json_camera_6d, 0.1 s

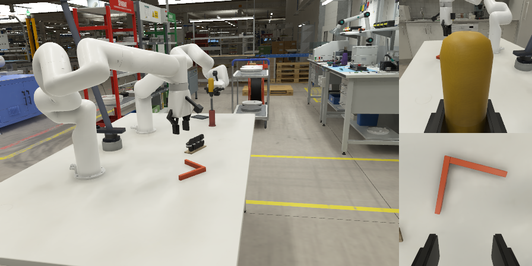R -75 -24 1264, 4 96 27, -59 24 -77, 54. L 77 -265 1962, -35 35 -87, -93 -6 36, 35. Camera 507, -4 -96 -27
{"right": {"position": [-0.075, -0.024, 1.264], "rotation": [0.806, 0.128, -0.577, -0.590, 0.244, -0.770], "gripper": 0.054}, "left": {"position": [0.077, -0.265, 1.962], "rotation": [-0.068, -0.935, -0.348, -0.933, -0.064, 0.355], "gripper": 0.035}}

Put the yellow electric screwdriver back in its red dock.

{"right": {"position": [-0.075, -0.024, 1.264], "rotation": [0.807, 0.128, -0.577, -0.590, 0.244, -0.770], "gripper": 0.054}, "left": {"position": [0.078, -0.250, 1.966], "rotation": [-0.070, -0.935, -0.349, -0.932, -0.063, 0.356], "gripper": 0.000}}
